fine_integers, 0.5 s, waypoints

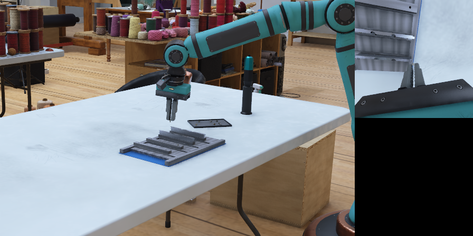R 702 342 73, 10 -4 -99, 95 30 8, 6. Base. Camera -409 1958 572, 54 -80 -25, -83 -56 2
70224,34204,7255,18033,24478,460,583,0,0,0

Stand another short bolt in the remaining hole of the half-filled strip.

69004,44654,5748,23190,24139,4843,2,10,-9,-2
